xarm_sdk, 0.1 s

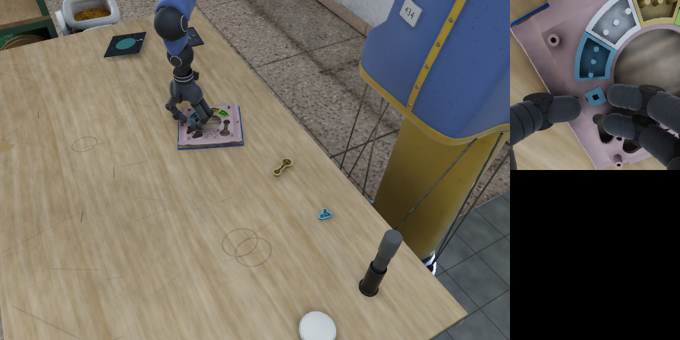R 602 -436 785, 0 -1 -100, -65 76 0, 21, tips 0 -24 158, 15 20 160, -15 19 160. Base. Camera 876 565 1696, -31 -59 -75, -89 45 1
arm.set_servo_cartesian([602.0, -436.3, 785.3, -179.8, -0.4, -139.6])
arm.set_gripper_position(119)
arm.move_thumb(0.0, -24.2, 158.3)
arm.move_index(15.2, 20.2, 159.7)
arm.move_middle(-15.2, 19.0, 159.7)
base.move(0.0, 0.0, 0.0)

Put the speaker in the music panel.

arm.set_servo_cartesian([601.7, -436.1, 795.7, -179.8, -0.3, -139.6])
arm.set_gripper_position(106)
arm.move_thumb(0.0, -22.4, 158.3)
arm.move_middle(-15.2, 19.3, 159.9)
base.move(0.0, 0.2, 0.0)
